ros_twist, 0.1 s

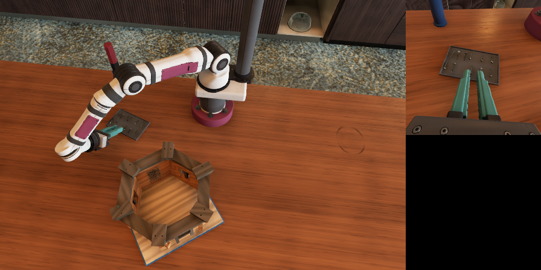R 173 -340 56, -75 22 -63, 27 96 2, 12. Camera 707 46 936, -53 -6 -85, -12 99 0

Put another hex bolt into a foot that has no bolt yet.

twist: {linear: {x: -0.027, y: -0.002, z: -0.033}, angular: {x: 0.03, y: 0.19, z: -0.02}}
gripper: {position: 0.012}
